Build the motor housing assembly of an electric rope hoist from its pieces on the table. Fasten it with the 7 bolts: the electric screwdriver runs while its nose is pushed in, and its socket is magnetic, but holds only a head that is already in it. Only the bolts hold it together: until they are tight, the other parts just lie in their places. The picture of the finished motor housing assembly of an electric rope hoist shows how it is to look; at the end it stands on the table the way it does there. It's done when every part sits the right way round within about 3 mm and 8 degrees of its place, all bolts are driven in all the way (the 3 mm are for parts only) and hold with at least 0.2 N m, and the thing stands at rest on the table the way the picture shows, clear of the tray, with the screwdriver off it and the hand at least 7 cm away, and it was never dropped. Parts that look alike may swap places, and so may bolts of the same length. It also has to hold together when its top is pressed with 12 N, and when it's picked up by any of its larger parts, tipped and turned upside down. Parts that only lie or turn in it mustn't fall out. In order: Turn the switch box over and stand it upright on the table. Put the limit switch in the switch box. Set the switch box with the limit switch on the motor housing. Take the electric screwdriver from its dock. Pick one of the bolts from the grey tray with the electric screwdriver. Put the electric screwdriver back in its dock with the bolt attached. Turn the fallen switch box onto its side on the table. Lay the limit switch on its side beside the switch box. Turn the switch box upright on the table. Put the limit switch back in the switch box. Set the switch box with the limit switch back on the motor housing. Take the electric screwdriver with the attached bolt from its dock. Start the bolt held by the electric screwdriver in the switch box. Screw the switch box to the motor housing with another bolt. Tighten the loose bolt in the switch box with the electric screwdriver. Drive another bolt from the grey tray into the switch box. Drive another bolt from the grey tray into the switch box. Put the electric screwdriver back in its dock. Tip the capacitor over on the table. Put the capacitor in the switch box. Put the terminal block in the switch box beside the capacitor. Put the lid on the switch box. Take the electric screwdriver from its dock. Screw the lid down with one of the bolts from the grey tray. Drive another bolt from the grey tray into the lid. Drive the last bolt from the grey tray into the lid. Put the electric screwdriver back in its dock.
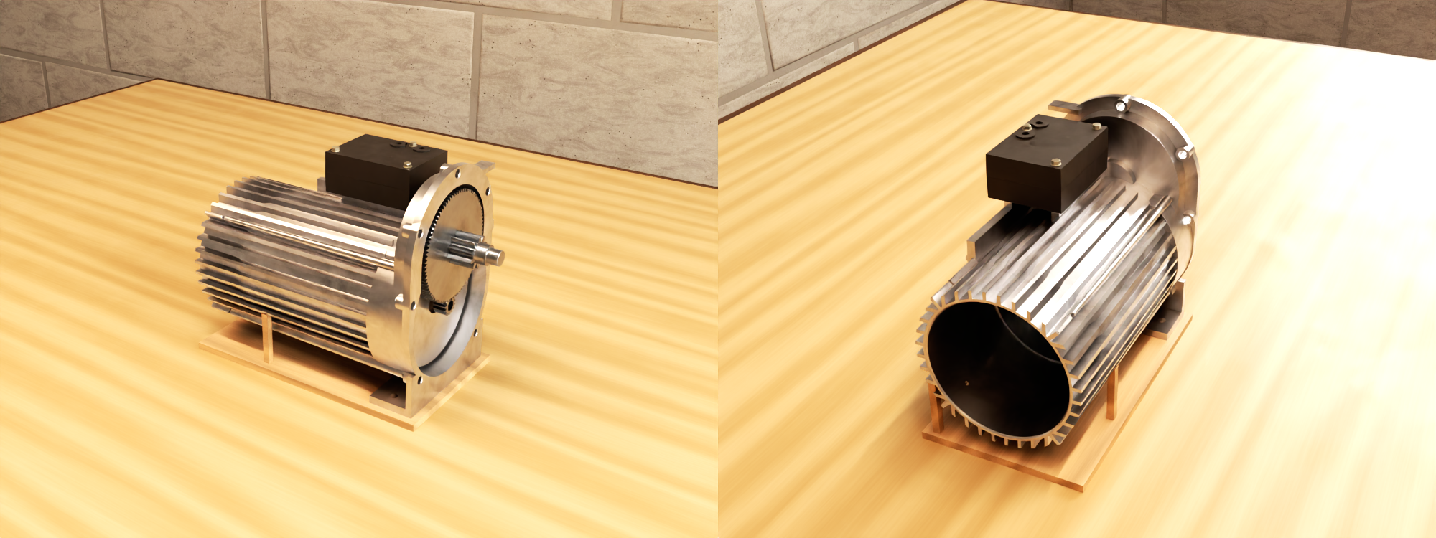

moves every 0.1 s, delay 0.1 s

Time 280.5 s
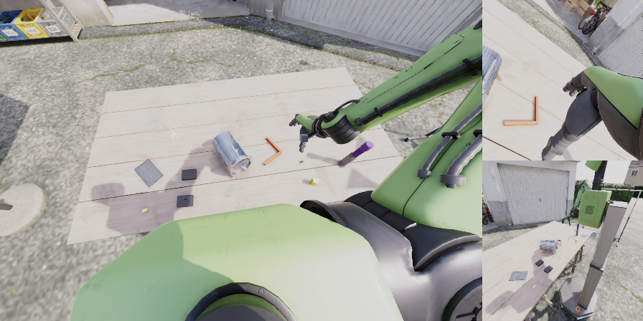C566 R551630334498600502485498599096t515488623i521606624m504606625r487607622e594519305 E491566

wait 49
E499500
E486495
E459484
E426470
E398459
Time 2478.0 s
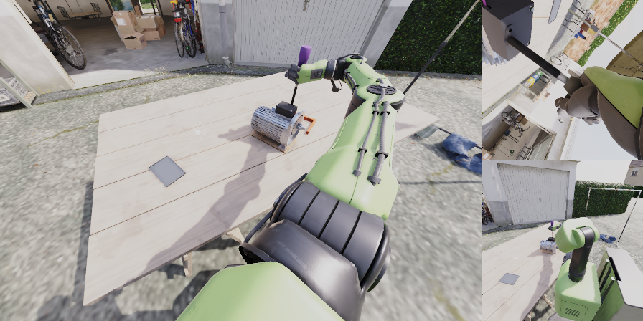C550 R549569427443510582419511442000t527563618i517551620m506538570r491535564e575553333 E452550

hold
hold
hold
hold
hold
hold
hold
Rt494519488
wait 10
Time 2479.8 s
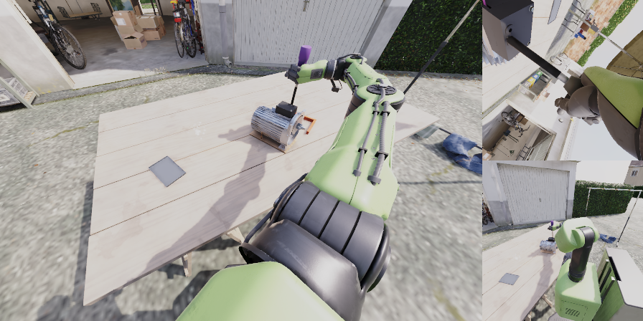C550 R549569427443510582419511442000t527563618i517551620m506538570r491535564e575553333 E452550

hold
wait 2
R500502501
R500503501
R500505501501501500500
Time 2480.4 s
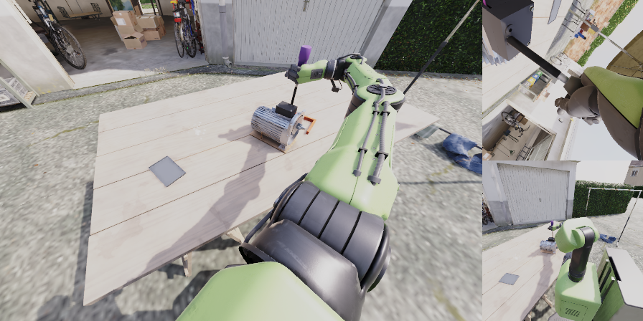C550 R549569427443510582419511443000t527563618i517551620m506538570r491535564e575553333 E452550

R500507502
hold
hold
R500504501
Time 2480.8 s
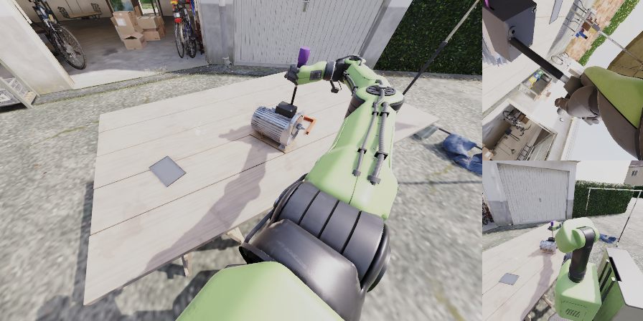C550 R549570427444510582418511443000t527563618i517551620m506538570r491535564e575554334 E452550

hold
hold
R500504501
R500504501501500501500
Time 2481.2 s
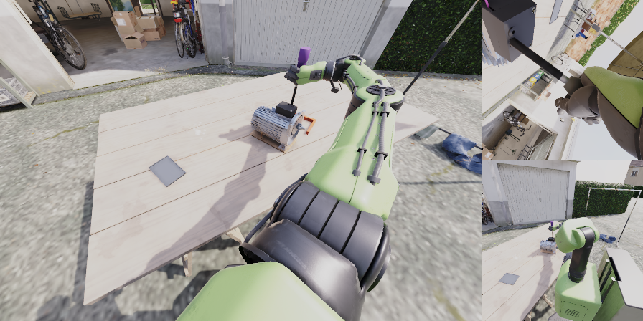C550 R549570427444510582419511443000t527563618i517551620m506538570r491535564e575554334 E452550

hold
hold
R500504501
hold
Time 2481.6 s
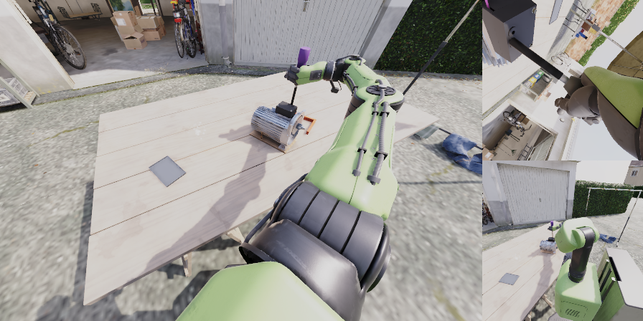C550 R549570427444510582419511443000t527563618i517551620m506538570r491535564e575554334 E452550

R500505501
hold
hold
hold
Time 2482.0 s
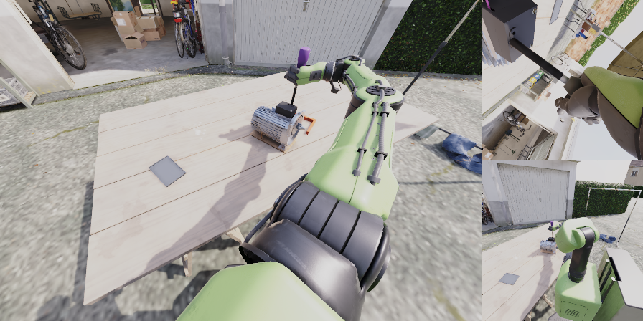C550 R549570427444510582419511443000t527563618i517551620m506538570r491535564e575554334 E452550

hold
hold
hold
hold
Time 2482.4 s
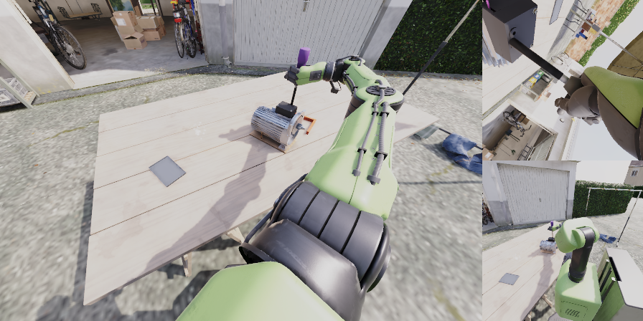C550 R549570427444510582419511443000t527563618i517551620m506538570r491535564e575554334 E452550

hold
hold
hold
R501503501
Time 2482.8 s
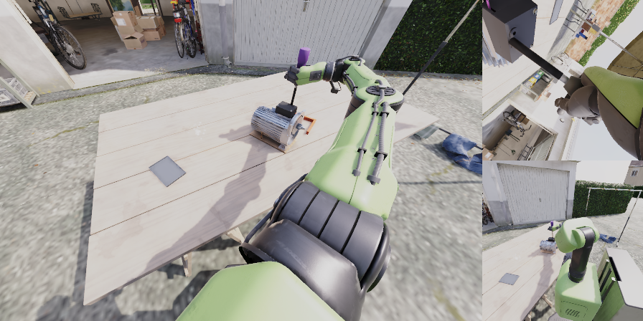C550 R549570427444510582419511443000t527563618i517551620m506538570r491535564e575554334 E452550

hold
R500501501
R500500501501500501500
R501499500
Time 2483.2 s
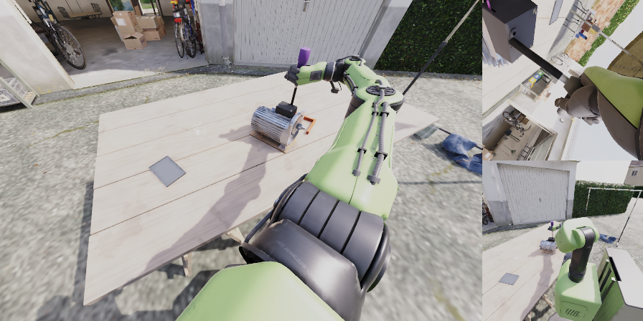C550 R549570427444510582419511443000t527562618i517551620m506538570r491535564e575554333 E452550

R501499500
hold
hold
hold
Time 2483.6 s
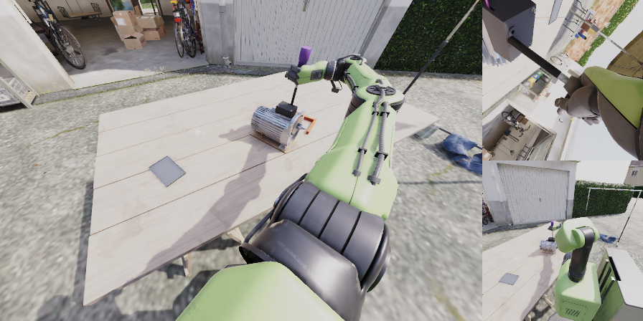C550 R549569427444510582419511443000t527563618i517551620m506538570r491534564e575554333 E452550

hold
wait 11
R500499499
R501498499e500500500
R500496499
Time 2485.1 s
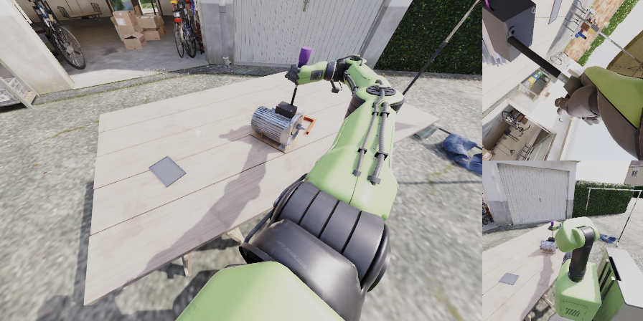C550 R549571427444510582419511443000t527563618i517551620m506538570r491534564e575554333 E452550

R500494499500500500500e499500501
R499494500
R499495499i503484492
R500491499
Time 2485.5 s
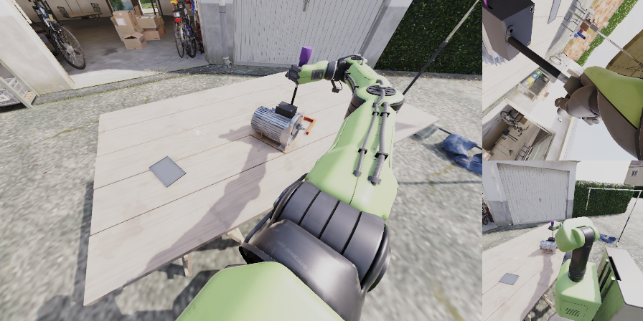C550 R549568427443509582419511443000t527563618i517551620m506538570r491534564e575553333 E452550

R500491498500500499500
R500489499
R499487499
R499489499
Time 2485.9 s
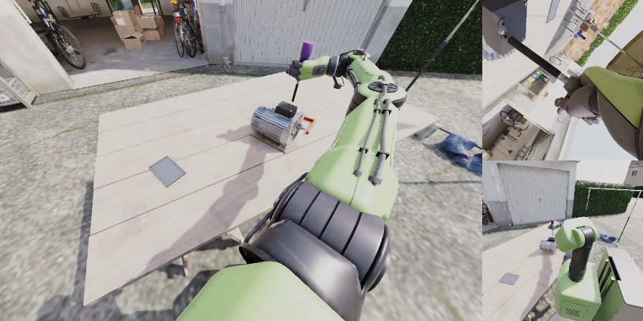C550 R549565427443509582419511442000t527563618i517551621m506538570r491534564e575551333 E452550

hold
hold
hold
hold
hold
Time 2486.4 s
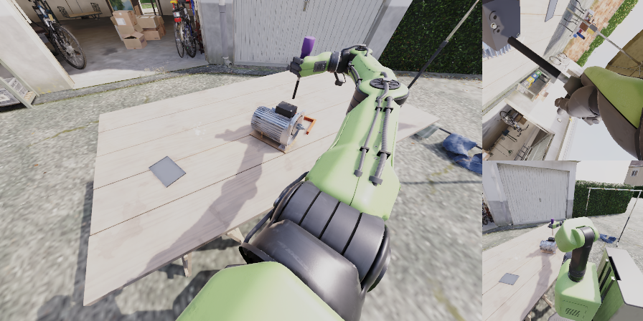C550 R549562427443509582419511442000t527563618i517551621m506538570r491534564e574550333 E452550

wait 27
R499497499
R499490499
R500481499e500483500
R500475498e500474500
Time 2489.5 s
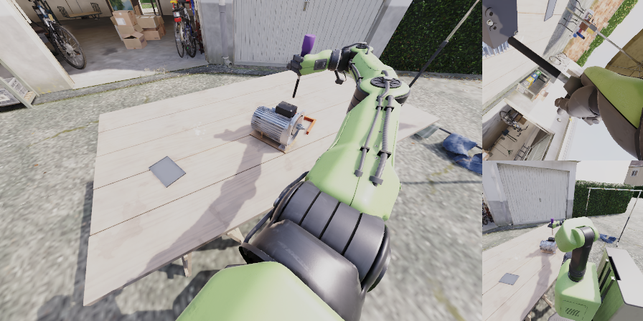C550 R549560427443509582419511442000t527563618i517551621m506538570r491534564e574550333 E452550

R499472498e501469500
R499473499e501470500
R499477499e501472500
R500483499e501478500
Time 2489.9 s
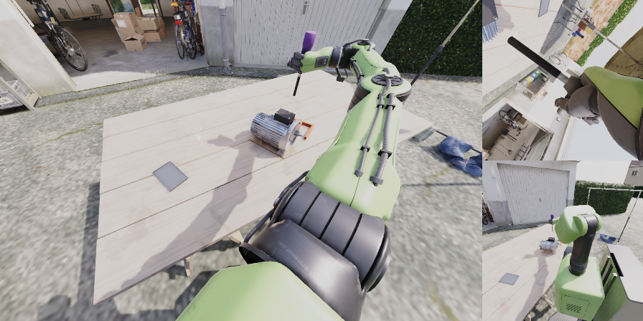C550 R549559427443509582419512442000t527563618i517551621m506538570r491534564e574549333 E452550

R500491499e501486500
hold
hold
hold
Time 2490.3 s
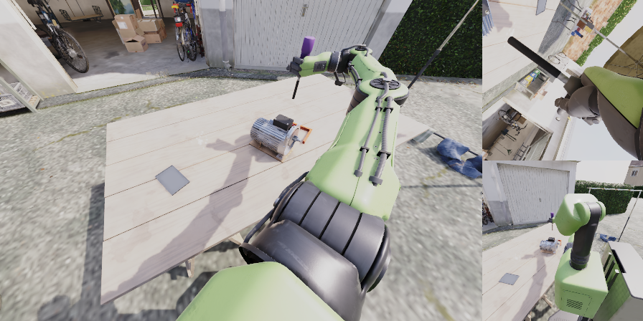C550 R549562427443509582419511442000t527563618i517551621m506538570r491534564e574550333 E452550

hold
hold
hold
R499497499
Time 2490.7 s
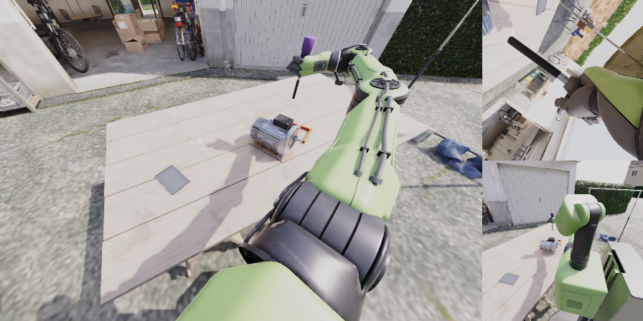C550 R549562427443509582419511442000t527563618i517551621m506538570r491534564e574550333 E452550

R499492499e500492500
R500483499e500483500
R500476498e500476500
R499473498e500473500
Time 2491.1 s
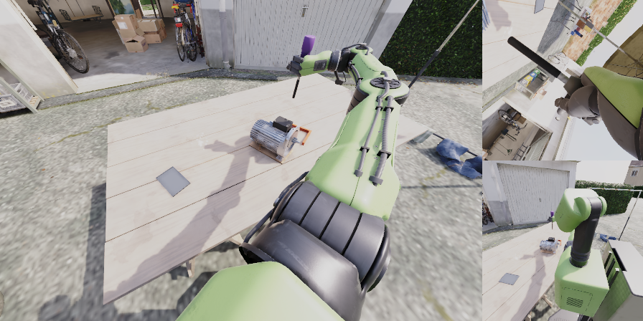C550 R549561427443509582419511442000t527563618i517551621m506538570r491534564e574551333 E452550

R499472499e500472500
R499475499e500474500
R500481499e500479500
R500489498
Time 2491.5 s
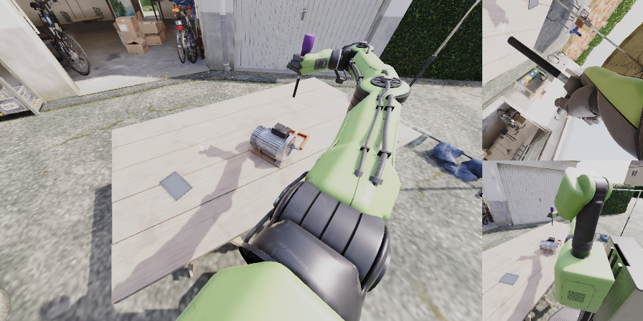C550 R549561427443509582419512442000t527563618i517551621m506538570r491534564e574550333 E452550

hold
hold
hold
hold
